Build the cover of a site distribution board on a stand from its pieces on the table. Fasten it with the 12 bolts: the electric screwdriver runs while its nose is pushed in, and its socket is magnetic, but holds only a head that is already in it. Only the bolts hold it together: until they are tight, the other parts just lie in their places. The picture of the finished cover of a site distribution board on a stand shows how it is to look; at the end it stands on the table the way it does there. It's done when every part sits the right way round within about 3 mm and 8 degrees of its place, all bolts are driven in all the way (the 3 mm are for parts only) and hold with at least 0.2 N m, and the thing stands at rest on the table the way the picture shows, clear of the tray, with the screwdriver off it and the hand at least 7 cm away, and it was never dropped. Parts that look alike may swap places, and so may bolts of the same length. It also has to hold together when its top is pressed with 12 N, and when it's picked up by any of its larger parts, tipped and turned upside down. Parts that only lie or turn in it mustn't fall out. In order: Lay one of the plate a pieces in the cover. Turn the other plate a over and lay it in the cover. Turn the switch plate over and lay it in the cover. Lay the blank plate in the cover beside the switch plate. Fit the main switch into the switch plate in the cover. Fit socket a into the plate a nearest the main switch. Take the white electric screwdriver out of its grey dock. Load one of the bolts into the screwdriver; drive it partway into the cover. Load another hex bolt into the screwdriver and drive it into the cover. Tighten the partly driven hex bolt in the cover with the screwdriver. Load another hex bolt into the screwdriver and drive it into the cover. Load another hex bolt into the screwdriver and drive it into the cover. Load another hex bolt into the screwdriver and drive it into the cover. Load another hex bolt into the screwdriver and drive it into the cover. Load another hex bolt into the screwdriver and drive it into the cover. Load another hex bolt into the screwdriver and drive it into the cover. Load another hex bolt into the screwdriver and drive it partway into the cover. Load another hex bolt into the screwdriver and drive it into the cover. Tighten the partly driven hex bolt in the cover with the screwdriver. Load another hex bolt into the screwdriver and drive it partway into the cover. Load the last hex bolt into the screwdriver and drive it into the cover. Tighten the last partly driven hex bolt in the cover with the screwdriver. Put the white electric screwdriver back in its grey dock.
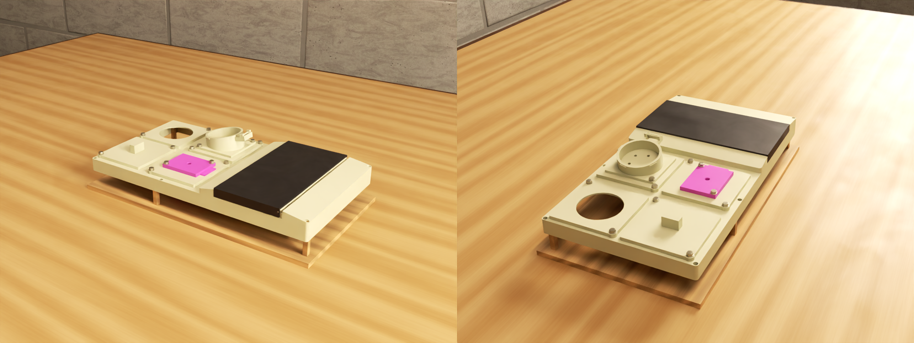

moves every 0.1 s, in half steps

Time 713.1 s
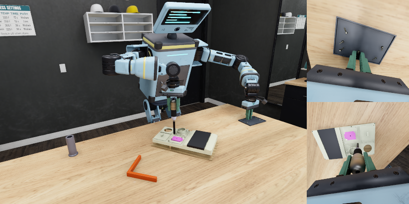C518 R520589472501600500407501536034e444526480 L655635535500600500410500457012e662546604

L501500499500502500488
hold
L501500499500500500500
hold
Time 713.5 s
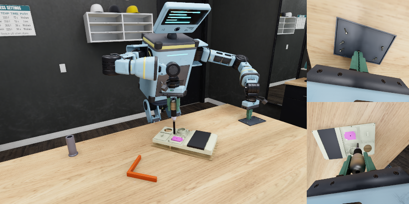C518 R520589472501600500407501536034e444526480 L655635535500600500410500457002e662546604

hold
L499500499
R500506500
hold
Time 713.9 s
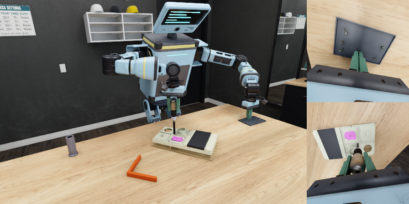C518 R520589472501600500407501536034e444526480 L655635535500600500410500457001e662546604

R500508500
hold
hold
hold
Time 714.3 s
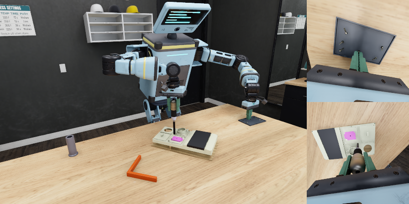C518 R521589472501600500407501536034e444526480 L655635535500600500410500457001e662546604

hold
hold
hold
hold
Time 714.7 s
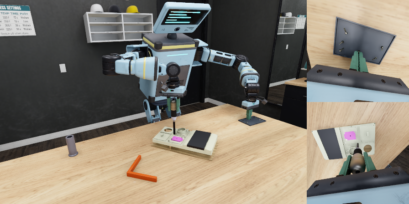C518 R521589472501600500407501536034e444526480 L655635535500600500410500457001e662546604

hold
R500508500
hold
hold
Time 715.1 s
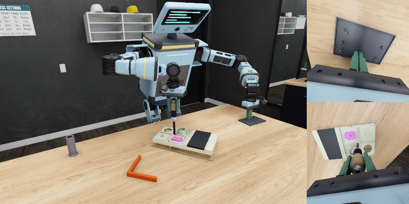C518 R521589472501600500407501536034e444526480 L655635535500600500410500457001e662546604

hold
hold
hold
hold
